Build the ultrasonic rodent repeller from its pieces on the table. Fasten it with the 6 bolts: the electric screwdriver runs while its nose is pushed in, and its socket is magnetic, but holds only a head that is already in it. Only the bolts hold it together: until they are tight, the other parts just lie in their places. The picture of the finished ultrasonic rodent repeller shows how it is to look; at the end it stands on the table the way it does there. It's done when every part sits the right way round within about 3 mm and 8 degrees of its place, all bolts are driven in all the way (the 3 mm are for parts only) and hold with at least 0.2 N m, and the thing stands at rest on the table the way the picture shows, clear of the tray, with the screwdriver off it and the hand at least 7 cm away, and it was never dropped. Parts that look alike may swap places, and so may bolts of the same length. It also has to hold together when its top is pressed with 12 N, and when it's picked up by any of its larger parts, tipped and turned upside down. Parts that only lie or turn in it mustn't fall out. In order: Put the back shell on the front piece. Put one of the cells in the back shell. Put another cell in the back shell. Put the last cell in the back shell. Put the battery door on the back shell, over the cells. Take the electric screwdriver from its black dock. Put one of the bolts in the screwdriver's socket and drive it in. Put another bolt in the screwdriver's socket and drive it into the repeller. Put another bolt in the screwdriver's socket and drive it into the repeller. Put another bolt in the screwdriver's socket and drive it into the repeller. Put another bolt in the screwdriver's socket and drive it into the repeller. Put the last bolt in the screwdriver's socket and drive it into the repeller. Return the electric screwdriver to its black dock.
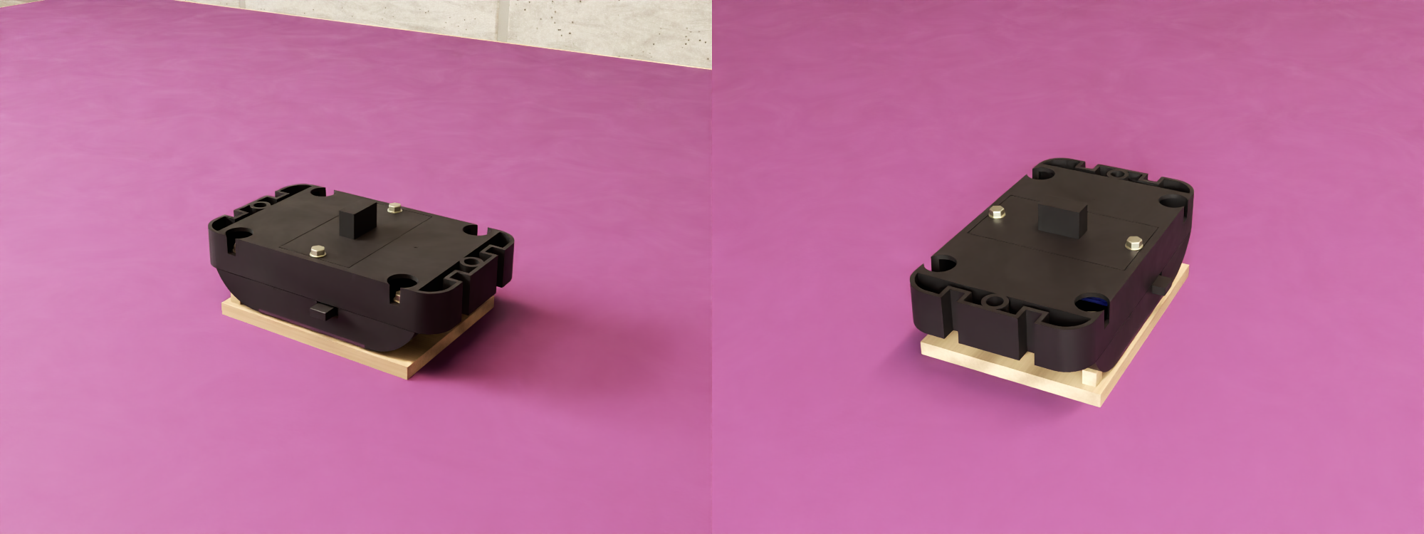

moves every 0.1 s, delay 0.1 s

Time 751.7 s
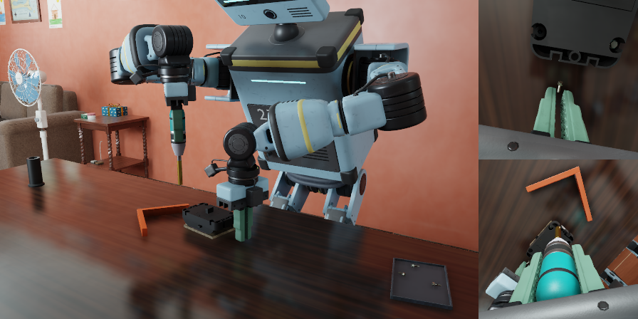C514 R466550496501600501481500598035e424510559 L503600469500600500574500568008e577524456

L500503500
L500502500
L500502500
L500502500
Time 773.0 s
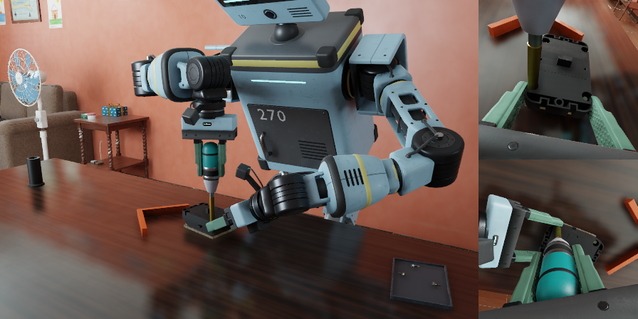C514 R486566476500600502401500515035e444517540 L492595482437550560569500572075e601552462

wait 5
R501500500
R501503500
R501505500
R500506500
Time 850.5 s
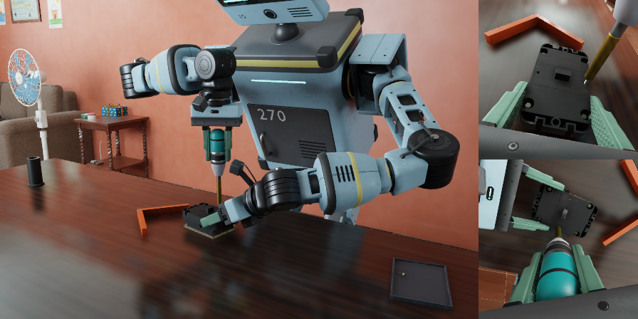C514 R489562495501600502401501515035e435519547 L488594486437550559568500573074e598553462

hold
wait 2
R501500499
hold
R501500499
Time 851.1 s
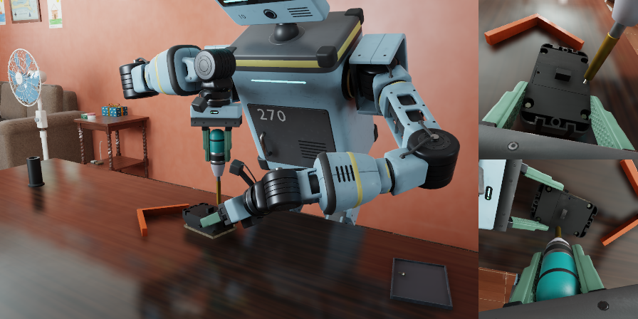C514 R489563495501600502401500515035e434519547 L488594486437550559568500573074e598553462

hold
hold
hold
R500499500
Re501506500
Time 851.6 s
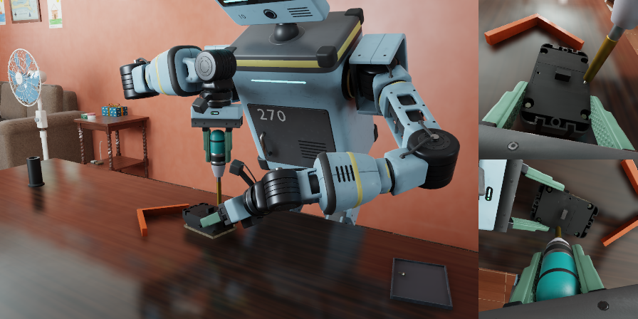C514 R489563495500600502401500515035e435519547 L488594486437550559568500573074e598553462

hold
R500502500
R500504500
R500505500
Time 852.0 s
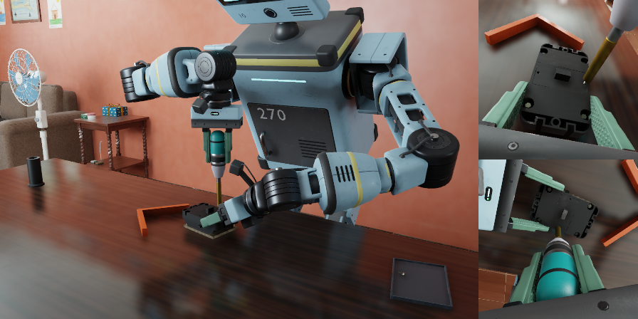C514 R489564495501600502401500515035e435521547 L488594485437550559568500573074e598553462

R500505501
R500506501
hold
R500504500
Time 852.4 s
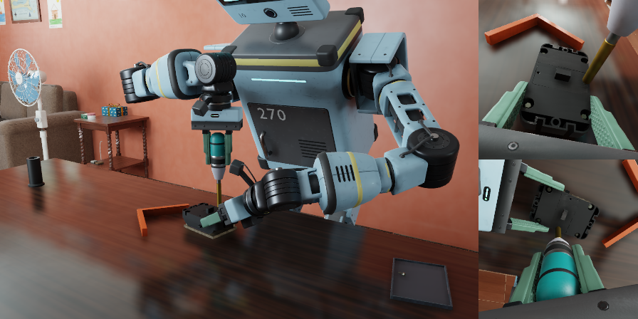C514 R489564495501600502401500515035e435522547 L488594485437550559568500573074e598553462

hold
R500505500
hold
hold
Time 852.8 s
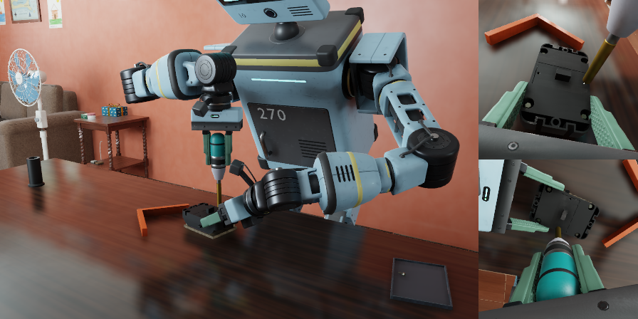C514 R489565495501600502401500515035e435522547 L488594485437550559568500573074e598553462

hold
R500505500
hold
hold
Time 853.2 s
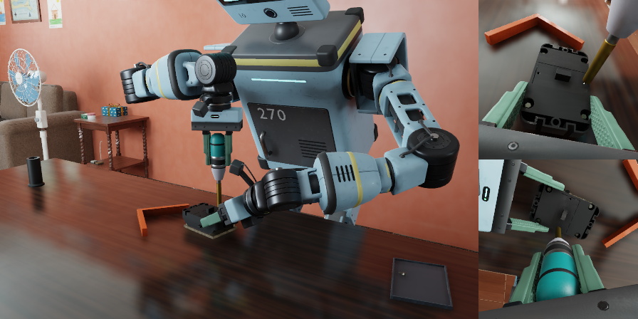C514 R489565495501600502401500515035e435522547 L488594485436550559568500573074e598553462

hold
hold
R500505500
hold
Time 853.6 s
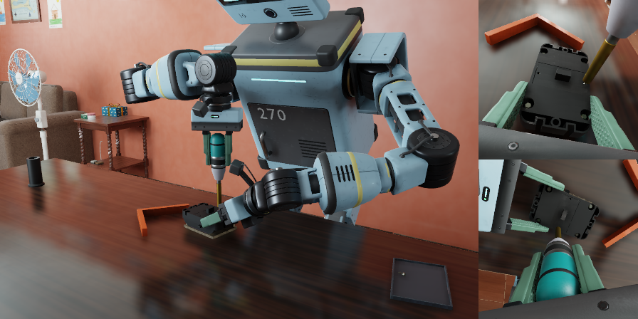C514 R489565495501600502401500515035e435522547 L488594485436550559568500573074e598553462

hold
hold
hold
hold
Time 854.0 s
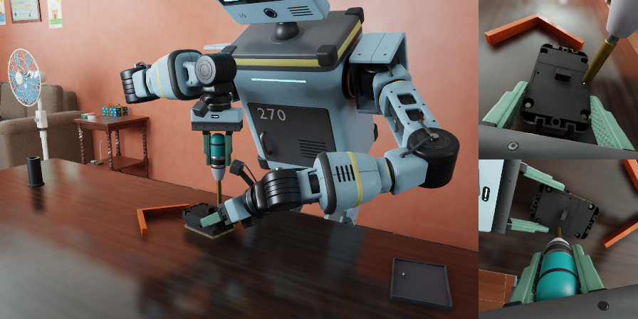C514 R489565495501600502401500515035e435522547 L488594485436550559568500573074e598553462

hold
hold
hold
hold
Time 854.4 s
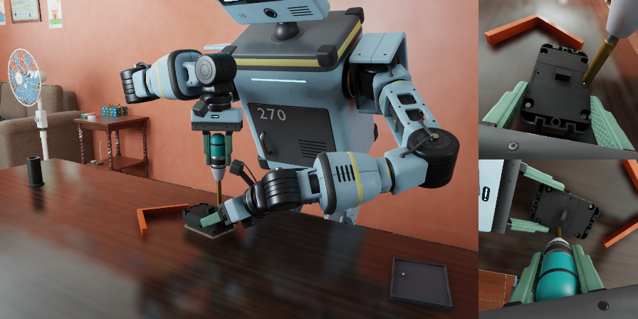C514 R489565495501600502401500515035e435522547 L488594485436550559568500573074e598553462

R500506500
hold
R500505500
hold
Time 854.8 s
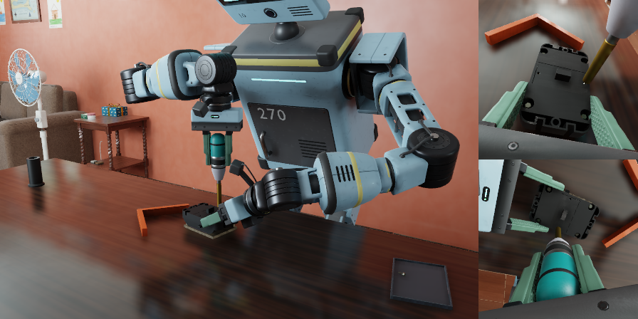C514 R489565495500600503401500515035e435522547 L488594485436550559568500573074e598553462

hold
hold
hold
hold
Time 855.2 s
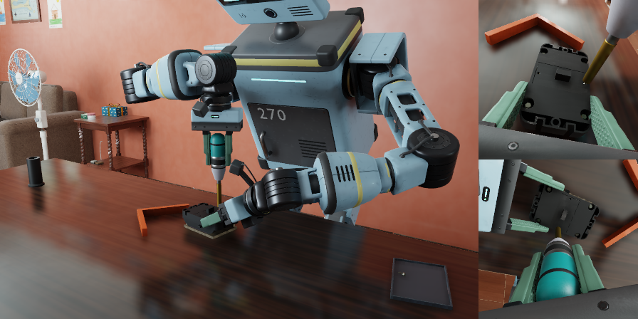C514 R489565495501600502401500515035e435522547 L488594485436550559568500573074e598553462

hold
hold
hold
hold
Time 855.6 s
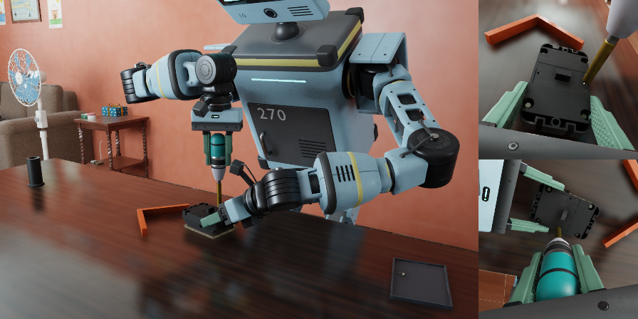C514 R489565495500600502401500515035e435522547 L488594485436550559568500573074e598553462

hold
hold
R500506500
hold
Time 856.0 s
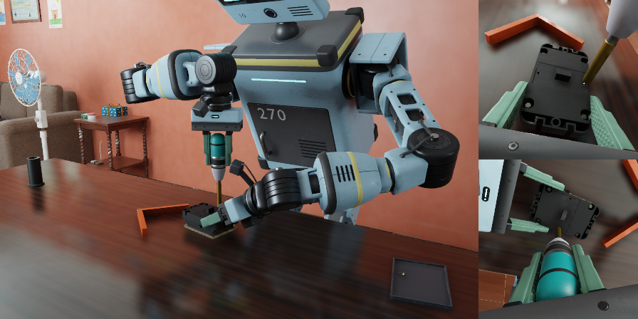C514 R489565495500600502401500515035e435522547 L488594485436550559568500573074e598553462

R500505500
hold
hold
hold
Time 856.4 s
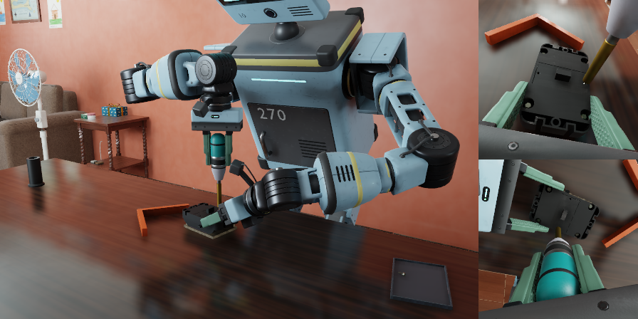C514 R489565495500600503401500515035e435522547 L488594485436550559568500573074e598553462

hold
hold
hold
hold
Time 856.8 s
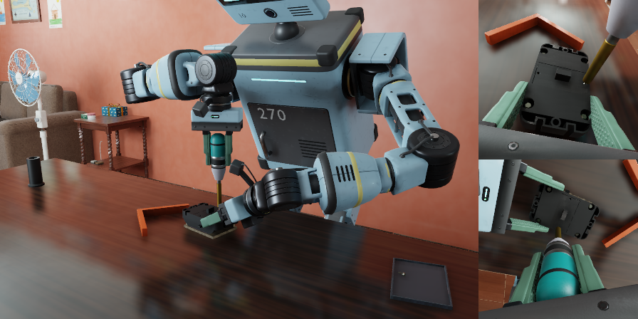C514 R489565495501600502401500515035e435522547 L488594485436550559568500573074e598553462

hold
Re502518500
hold
hold
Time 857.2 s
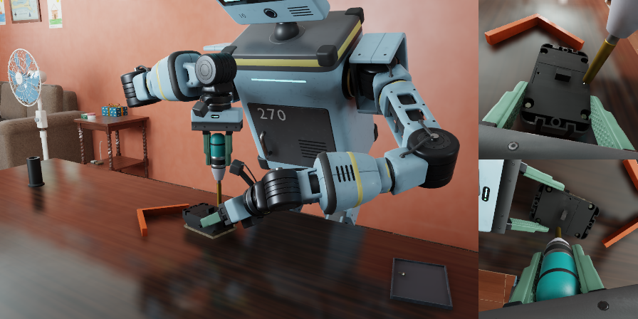C514 R489565495500600502401500515035e435524547 L488594485436550559568500573074e598553462

hold
hold
hold
hold
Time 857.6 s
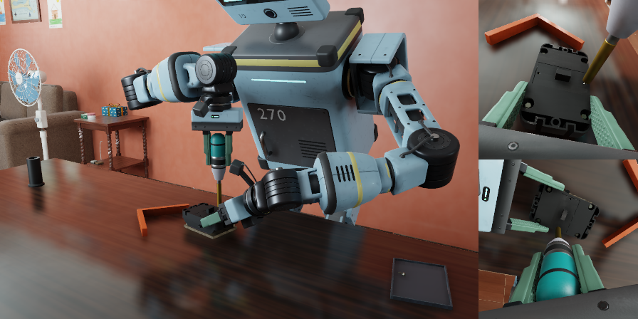C514 R489565495500600502401500515035e436526546 L488594485436550559568500573074e598553462

hold
hold
hold
hold
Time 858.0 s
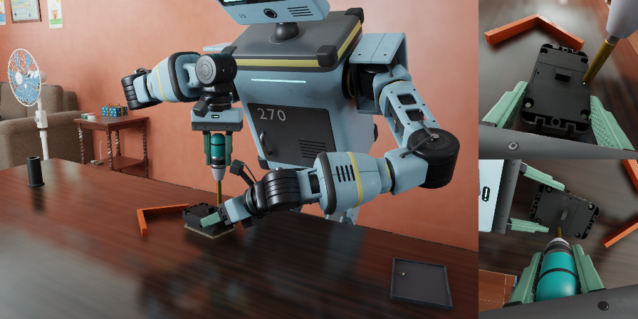C514 R489565495500600502401500515035e436526546 L488594485436550559568500573074e598553462

hold
hold
hold
hold
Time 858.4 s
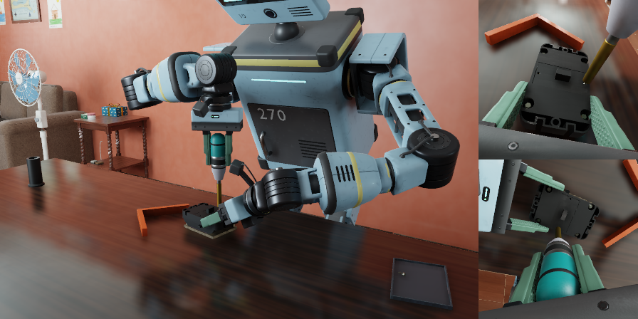C514 R489565495500600502401500515035e436526546 L488594485436550559568500573074e598553462

hold
hold
hold
hold
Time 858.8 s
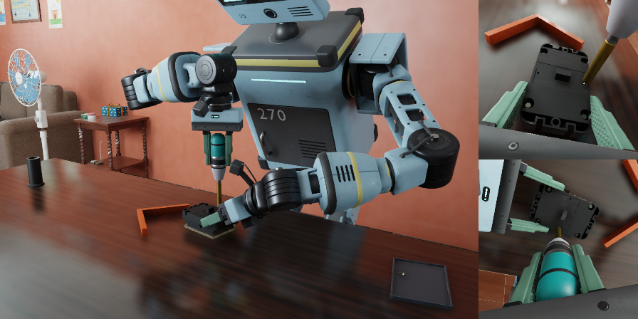C514 R489565495500600502401500515035e436526546 L488594485436550559568500573074e598553462

hold
hold
hold
hold
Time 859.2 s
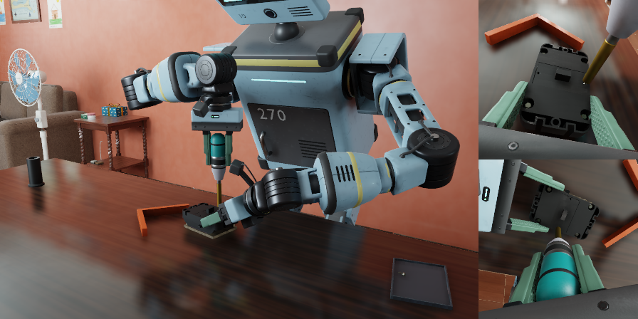C514 R489565495500600502401500515035e436526546 L488594485436550559568500573074e598553462

hold
hold
hold
R500504500
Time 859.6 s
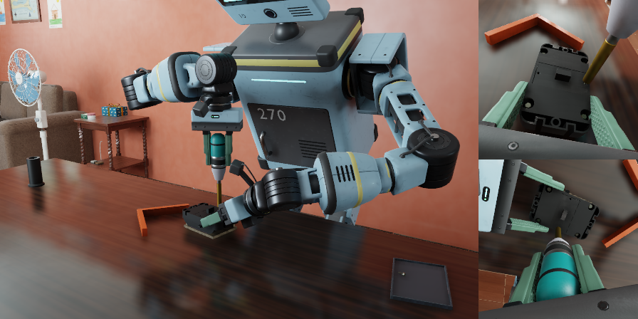C514 R489565495500600502401500515035e436526546 L488594485436550559568500573074e598553462

hold
R500505500
hold
hold
